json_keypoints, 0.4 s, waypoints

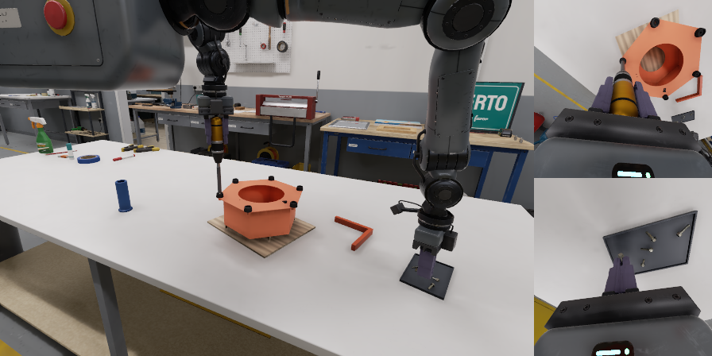R 184 -678 801, -3 -5 -100, 85 -52 0, 3. L 299 -106 1058, 0 -1 -100, 47 -88 1, 35. Base. Camera -433 -428 1221, 92 21 -33, 23 -97 2
{"right": {"points": [187.4, -672.0, 921.1, 174.4, -671.8, 801.3, 193.7, -683.5, 801.3]}, "left": {"points": [298.3, -105.1, 1177.9, 311.6, -130.5, 1058.1, 285.5, -81.5, 1057.7]}, "base": [0.0, 0.0, 0.000]}

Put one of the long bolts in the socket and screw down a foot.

{"right": {"points": [186.8, -671.9, 921.0, 174.8, -672.4, 801.2, 192.2, -682.7, 801.2]}, "left": {"points": [298.0, -108.1, 1176.9, 302.7, -117.0, 1056.9, 293.2, -99.4, 1056.9]}}
